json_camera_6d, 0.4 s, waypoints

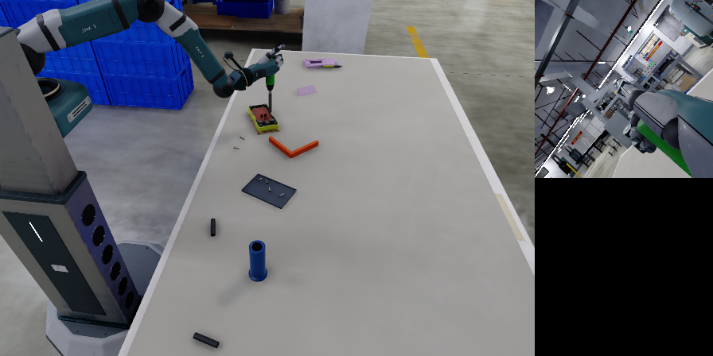R 33 -447 1302, 39 -71 59, 91 19 -38, 0, tips 67 94 79, 21 40 75, 5 39 73. Base. Camera 1551, 0 -75 -66
{"arm": {"position": [0.033, -0.447, 1.302], "rotation": [-0.156, -0.679, -0.717, 0.905, 0.192, -0.378], "gripper": 0.000, "thumb": [0.067, 0.094, 0.079], "index": [0.021, 0.040, 0.075], "middle": [0.005, 0.039, 0.073]}, "base": [0.000, 0.000, 0.000]}

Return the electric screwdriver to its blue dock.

{"arm": {"position": [0.041, -0.363, 1.173], "rotation": [-0.171, -0.706, -0.687, 0.811, 0.296, -0.505], "gripper": 0.000, "thumb": [0.064, 0.096, 0.079], "index": [0.022, 0.041, 0.069], "middle": [0.006, 0.041, 0.065]}, "base": [0.000, 0.000, 0.000]}
